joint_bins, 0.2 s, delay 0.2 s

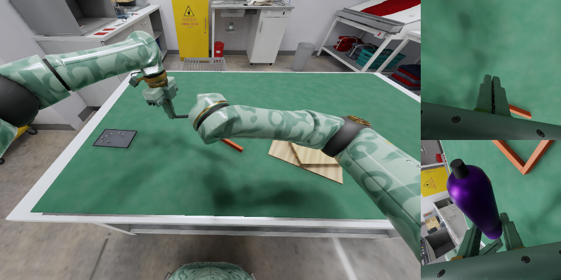R joints 90 14 -78 115 66 -120 30, 571 18 160, 79 12 -60, -59 -9 -80, 31. L joints 110 26 -94 69 136 -104 141, 627 145 115, -6 -15 -99, 91 -41 0, 2. Torso joints 188. Base. Head 0 50. Camera 214 0 455, 65 0 -76, 0 -100 0

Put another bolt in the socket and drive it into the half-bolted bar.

128 126 128 125 127 129 127 1 128 128 128 128 128 128 128 0 128 128 128 128 128 128
